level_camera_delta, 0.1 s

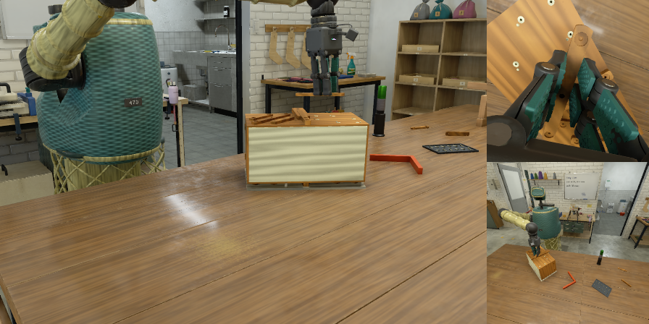R 208 132 1094, 7 100 -7, -74 0 -67, 15. Base. Camera 387, 0 29 96, 100 1 0

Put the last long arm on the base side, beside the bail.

R537525506506496506485 B500500500
